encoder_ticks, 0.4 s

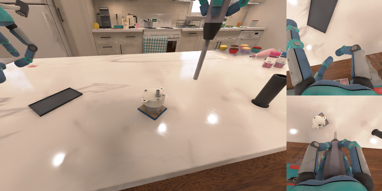R joints 91 57 -63 112 -76 96 21, 408 -168 270, 1 4 -100, -58 -82 -3, 25, tips 0 -17 122, 20 0 122, 0 21 122, -18 0 122. L joints 99 70 -96 119 -79 72 9, 406 255 168, 0 1 -100, 57 -82 -1, 13, tips 0 13 111, 96 0 109, 0 -14 111, -96 0 109. Torso joints 400. Base. Head -5 35. Camera 165 -7 248, 82 -7 -58, -8 -100 0
3081,2697,1337,3319,1184,3142,2284,25,0,-17,122,20,0,122,0,21,122,-18,0,122,3176,2850,952,3398,1145,2869,2151,13,0,13,111,96,0,109,0,-14,111,-96,0,109,400,0,0,2048,1993,2447

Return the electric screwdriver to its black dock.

3031,2850,1377,3327,1209,3168,2142,10,0,12,100,-20,-3,89,0,-18,92,23,-3,84,3176,2850,952,3399,1144,2869,2152,13,0,13,111,96,0,109,0,-14,111,-96,0,109,400,0,0,2048,1994,2447
